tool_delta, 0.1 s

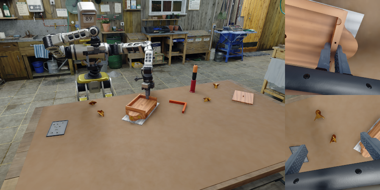R -302 329 1164, 0 100 0, 95 0 31, 110. L 37 577 1160, 1 100 0, 44 0 90, 10. Base. Camera 1407, 0 44 90, 100 0 0

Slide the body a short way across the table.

R501500500 L508513499500500501490 B500500500
